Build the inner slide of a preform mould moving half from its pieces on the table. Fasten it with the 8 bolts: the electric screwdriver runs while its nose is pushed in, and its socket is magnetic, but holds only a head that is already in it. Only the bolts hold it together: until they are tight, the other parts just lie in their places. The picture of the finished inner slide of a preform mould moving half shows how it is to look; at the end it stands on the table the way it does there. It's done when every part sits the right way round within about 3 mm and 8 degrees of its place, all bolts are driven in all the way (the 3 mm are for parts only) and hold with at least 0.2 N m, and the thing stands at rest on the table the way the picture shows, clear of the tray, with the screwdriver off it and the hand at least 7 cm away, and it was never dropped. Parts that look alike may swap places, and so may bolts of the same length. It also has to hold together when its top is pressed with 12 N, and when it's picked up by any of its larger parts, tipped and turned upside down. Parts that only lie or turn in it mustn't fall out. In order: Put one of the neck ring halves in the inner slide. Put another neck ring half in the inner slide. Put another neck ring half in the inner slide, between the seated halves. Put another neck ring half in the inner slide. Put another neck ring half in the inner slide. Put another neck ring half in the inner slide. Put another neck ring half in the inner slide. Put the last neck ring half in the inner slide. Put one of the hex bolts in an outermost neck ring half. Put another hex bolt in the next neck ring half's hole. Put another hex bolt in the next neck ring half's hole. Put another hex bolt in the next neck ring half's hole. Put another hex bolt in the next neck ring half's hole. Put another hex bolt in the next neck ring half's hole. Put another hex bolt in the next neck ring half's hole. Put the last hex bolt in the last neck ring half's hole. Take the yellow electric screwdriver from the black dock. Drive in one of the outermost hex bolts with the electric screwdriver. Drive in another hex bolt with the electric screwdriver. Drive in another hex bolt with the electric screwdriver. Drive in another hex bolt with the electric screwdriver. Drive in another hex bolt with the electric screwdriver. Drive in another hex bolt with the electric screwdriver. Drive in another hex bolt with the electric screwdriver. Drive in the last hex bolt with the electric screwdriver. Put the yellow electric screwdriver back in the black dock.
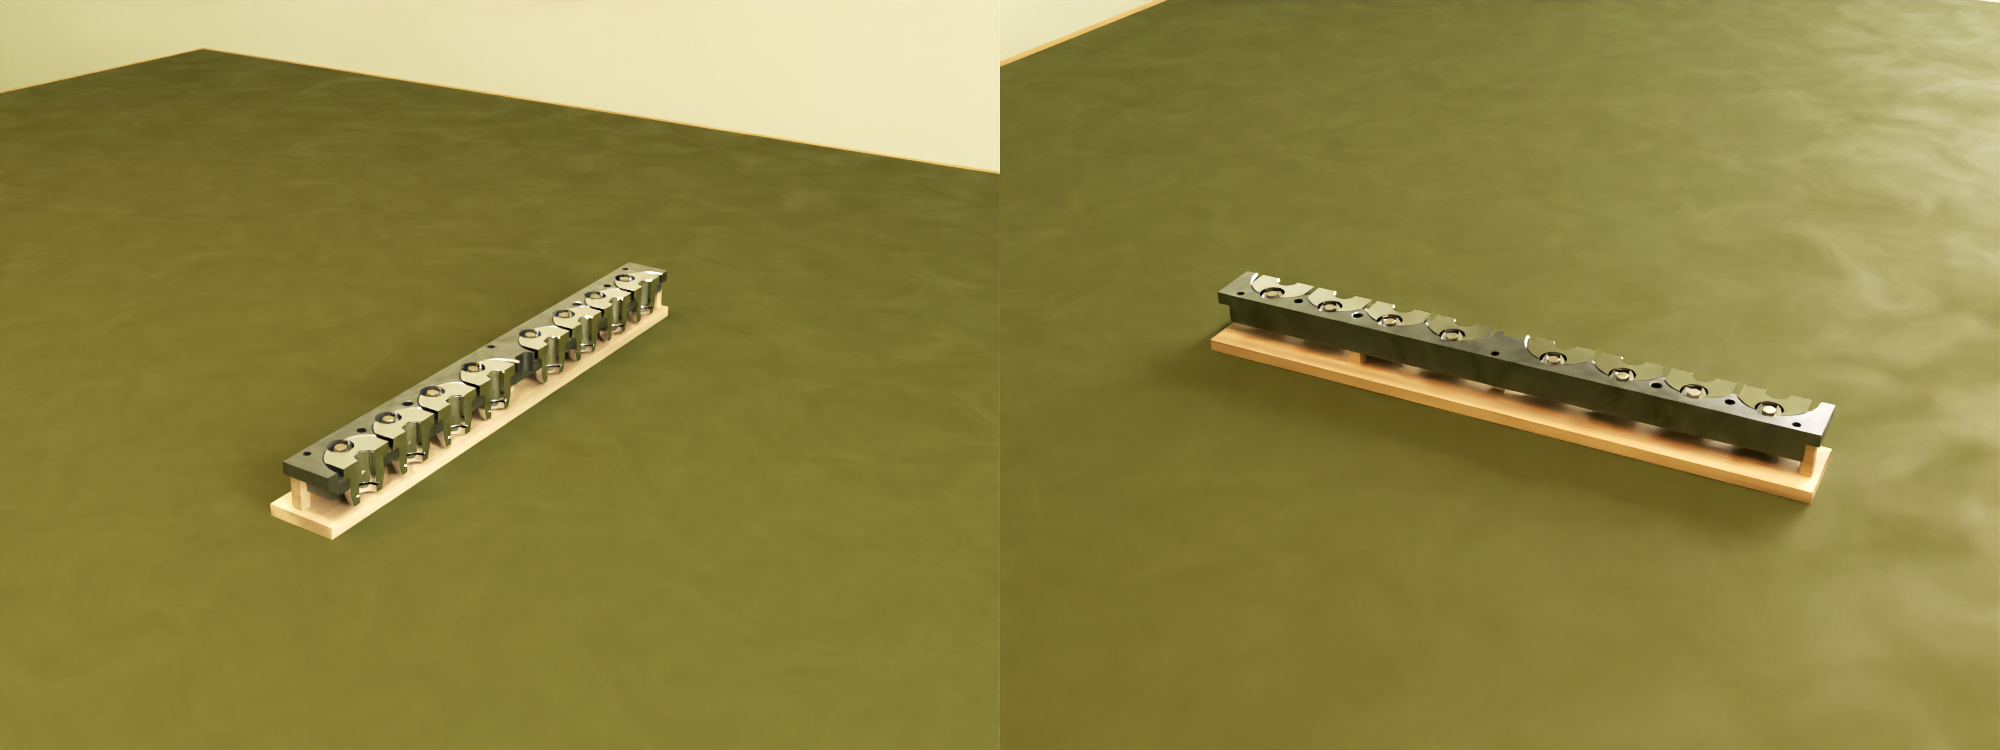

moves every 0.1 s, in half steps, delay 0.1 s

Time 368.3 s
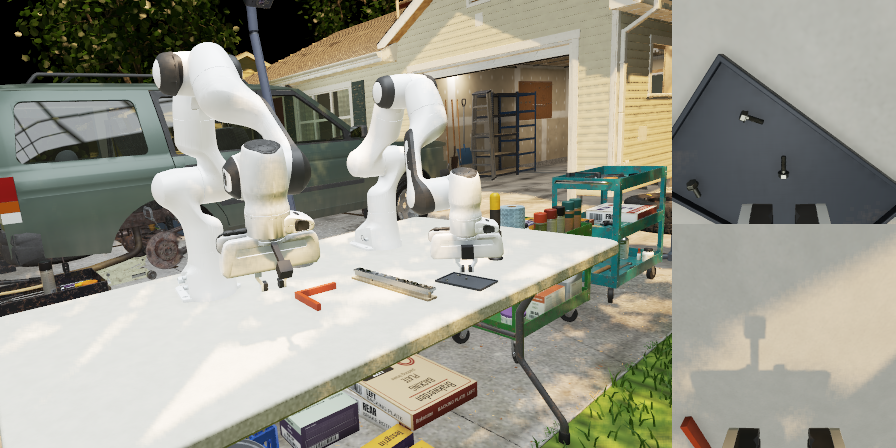C511 R464573481495599513408500461024e420454560 L590603578502600509598499482011e563468649

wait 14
L500504500
L500510500e510506498
L500520500
L500526500e524516493
L500524500
L502516499498500501500e520510498
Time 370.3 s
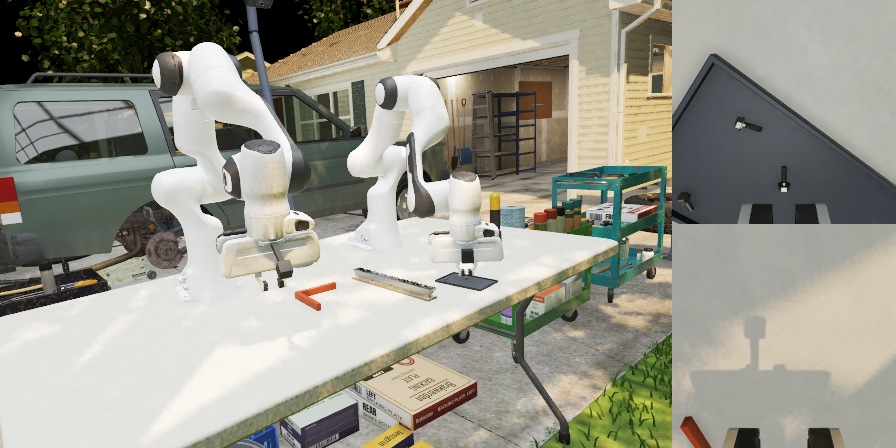C511 R464573481495599512408500461024e420454560 L590606577502600509598499482011e565470648

L499510498
L501506502e514504502
L500504500
hold
hold
